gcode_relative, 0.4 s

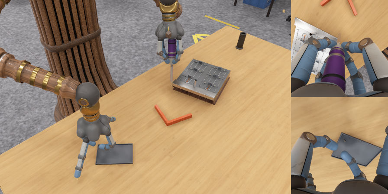R 686 -376 795, 0 0 -100, 90 43 0, 18, tips 0 -19 163, 145 0 159, 0 19 162, -146 0 158. L 630 107 966, 25 -12 -96, -9 -99 10, 18, tips 0 19 176, 24 1 178, 2 -18 176, -15 1 177. Base. Camera 1260 -659 1630, -53 51 -68, 69 72 0

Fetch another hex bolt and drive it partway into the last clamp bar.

T1 G91 G1 X-2.3 Y4.1 Z-0.7 A-0.1 B0.0 C-12.4 S18.3
T2 G91 G1 X6.6 Y71.2 Z0.7 A6.4 B8.1 C-2.1 S2.0
